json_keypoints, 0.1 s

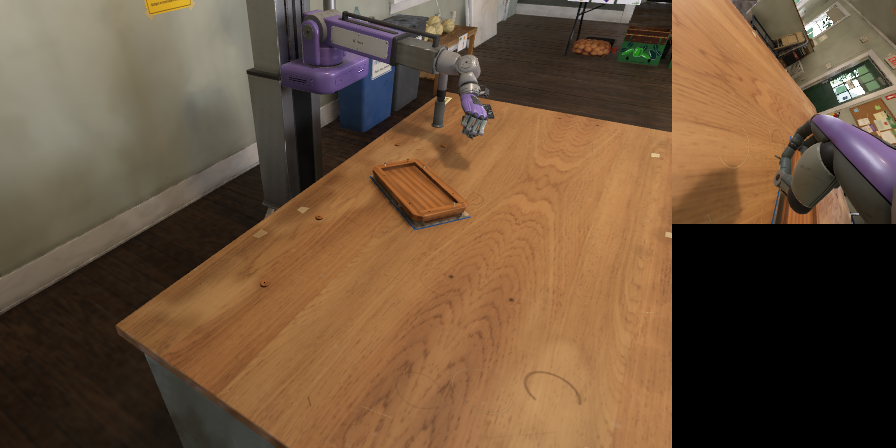R 731 -183 104, -11 -36 -93, 80 -59 13, 0, tips 18 43 102, 20 54 103, 7 33 70, -8 29 64, -17 31 57. Base. Camera 1133 -1475 698, -47 67 -58, 82 57 -2
{"arm": {"points": [745.2, -139.8, 215.0, 723.5, -176.8, 102.5, 739.4, -188.7, 105.1], "thumb": [17.7, 43.2, 102.4], "index": [19.6, 53.8, 102.6], "middle": [6.6, 32.7, 70.0], "ring": [-7.8, 28.8, 63.8], "little": [-16.9, 31.1, 56.9]}, "base": [0.0, 0.0, 0.000]}

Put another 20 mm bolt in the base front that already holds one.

{"arm": {"points": [759.5, -181.6, 207.2, 733.8, -231.1, 100.4, 750.9, -241.2, 102.9], "thumb": [18.9, 47.0, 100.2], "index": [20.6, 50.0, 100.3], "middle": [6.6, 32.8, 69.9], "ring": [-7.9, 28.9, 62.7], "little": [-16.5, 31.1, 57.3]}}
